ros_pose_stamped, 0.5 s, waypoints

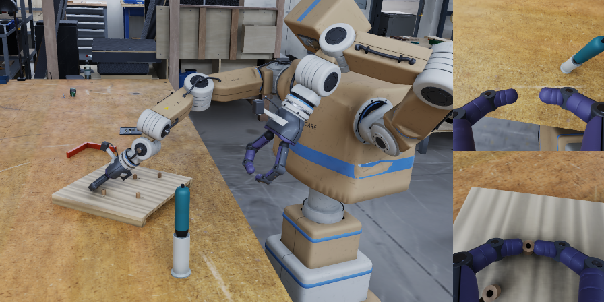R 645 -296 795, 57 -48 -66, -64 -76 0, 9, tips 0 -13 130, 0 12 129. L 428 322 1057, 53 0 -85, 0 -100 0, 23, tips 0 20 130, 0 -19 131. Base. Camera 838 1097 1440, -39 -85 -35, -92 40 5
right_pose: {position: {x: 0.6453, y: -0.2958, z: 0.7953}, orientation: {x: 0.856, y: -0.313, z: 0.387, w: 0.141}}
right_gripper: {position: 0.0085}
right_thumb: {thumb_x: 0.0000, thumb_y: -0.0130, thumb_z: 0.1298}
right_index: {index_x: 0.0000, index_y: 0.0121, index_z: 0.1295}
left_pose: {position: {x: 0.4277, y: 0.3224, z: 1.0570}, orientation: {x: 0.961, y: 0.001, z: 0.276, w: 0.001}}
left_gripper: {position: 0.0227}
left_thumb: {thumb_x: 0.0000, thumb_y: 0.0200, thumb_z: 0.1298}
left_index: {index_x: 0.0000, index_y: -0.0194, index_z: 0.1307}
base: {forward: 0.0000, left: 0.0000, turn_left: 0.000}

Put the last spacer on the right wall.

right_pose: {position: {x: 0.6451, y: -0.2957, z: 0.7948}, orientation: {x: 0.856, y: -0.312, z: 0.387, w: 0.141}}
right_gripper: {position: 0.0237}
right_thumb: {thumb_x: 0.0000, thumb_y: -0.0207, thumb_z: 0.1301}
right_index: {index_x: 0.0000, index_y: 0.0201, index_z: 0.1297}
left_pose: {position: {x: 0.4278, y: 0.3225, z: 1.0569}, orientation: {x: 0.961, y: 0.001, z: 0.276, w: 0.001}}
left_gripper: {position: 0.0234}
left_thumb: {thumb_x: 0.0000, thumb_y: 0.0199, thumb_z: 0.1298}
left_index: {index_x: 0.0000, index_y: -0.0198, index_z: 0.1298}
